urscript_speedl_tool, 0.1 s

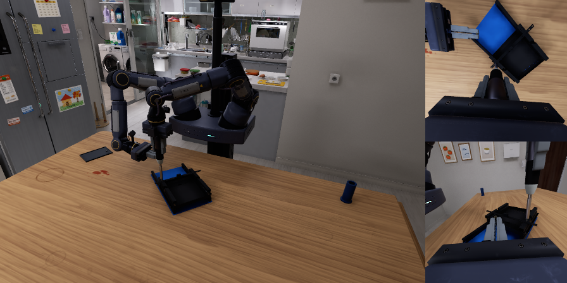R -238 608 1009, 92 9 -37, -37 0 -93, 3. L -207 501 890, 0 100 0, 92 0 -38, 32. Base. Camera 723, 1 46 89, 100 -3 0

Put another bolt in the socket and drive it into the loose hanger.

speedl(in_tool([0.000, 0.000, 0.000, 0.00, 0.00, 0.00]), a=5) # right
rq_move(243) # right
speedl(in_tool([0.005, 0.007, 0.010, 0.00, 0.00, 0.00]), a=5) # left
rq_move(204) # left
set_base([0.000, 0.000, 0.00])
